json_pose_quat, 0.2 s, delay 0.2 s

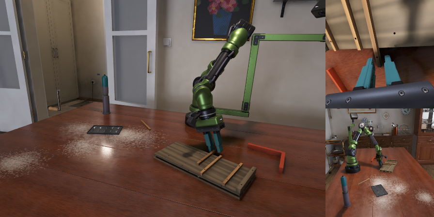R 324 102 27, 12 34 -93, -34 -87 -36, 24. Camera 1030 119 371, -91 -30 -27, -32 95 3
{"arm": {"position": [0.324, 0.102, 0.027], "rotation": [0.181, -0.966, 0.184, -0.029], "gripper": 0.024}}

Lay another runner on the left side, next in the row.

{"arm": {"position": [0.347, 0.096, 0.036], "rotation": [0.008, -0.982, 0.188, 0.002]}}
